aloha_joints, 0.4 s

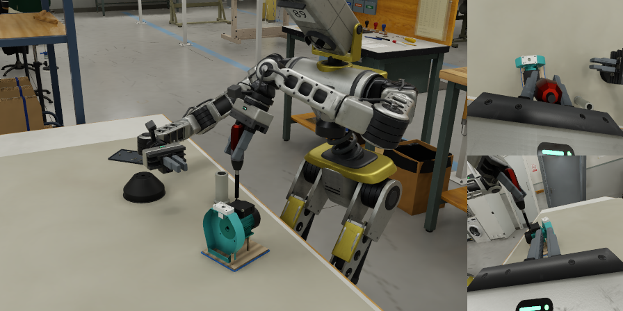R joints 41 39 -40 78 142 -59 93, 527 -107 173, 17 99 3, 99 -17 0, 9. L joints 94 29 -74 106 73 -92 59, 491 59 256, 46 -12 -88, -26 -97 -1, 30. Torso joints 340. Base. Camera 1278 920 724, -62 -68 -38, -74 67 1
[1.640, 0.509, -1.299, 1.844, 1.272, -1.606, 1.033, 0.27, 0.708, 0.682, -0.699, 1.356, 2.479, -1.036, 1.622, 0.08, 0.340, 0.000, 0.000, 0.000]

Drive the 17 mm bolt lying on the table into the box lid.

[1.628, 0.511, -1.305, 1.850, 1.261, -1.599, 1.037, 0.00, 0.709, 0.681, -0.699, 1.354, 2.479, -1.036, 1.622, 0.09, 0.340, 0.000, 0.000, 0.000]
